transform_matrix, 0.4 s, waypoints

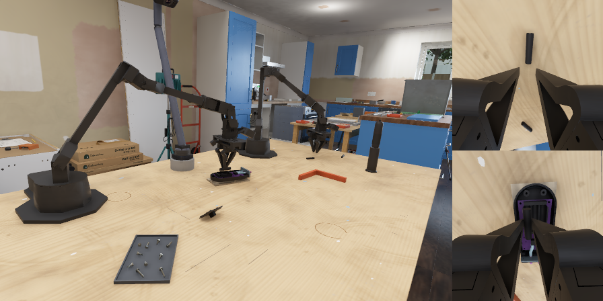R 237 3 64, 0 -1 -100, -94 34 0, 10. L 325 612 47, 0 0 -100, -87 50 0, 22. Camera 836 -689 337, -64 74 -23, 75 66 4
right matrix: -0.339 -0.941 0.000 0.237 -0.941 0.339 -0.007 0.003 0.007 -0.002 -1.000 0.064; gripper: 0.010
left matrix: -0.498 -0.867 0.001 0.325 -0.867 0.498 0.005 0.612 -0.005 0.001 -1.000 0.047; gripper: 0.022

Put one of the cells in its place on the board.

right matrix: -0.345 -0.939 -0.001 0.238 -0.939 0.345 -0.006 0.004 0.006 -0.001 -1.000 0.059; gripper: 0.006
